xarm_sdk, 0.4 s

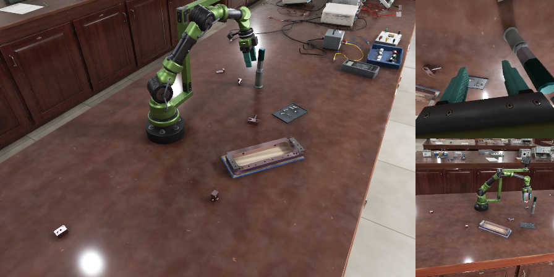R 169 479 939, 25 4 -97, -14 99 1, 62. Camera 727 -774 1572, -42 65 -63, 85 53 -2
arm.set_servo_cartesian([169.4, 479.0, 939.1, 179.3, 14.6, -172.3])
arm.set_gripper_position(561)

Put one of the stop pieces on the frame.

arm.set_servo_cartesian([109.1, 519.4, 885.1, 179.7, 19.3, -170.0])
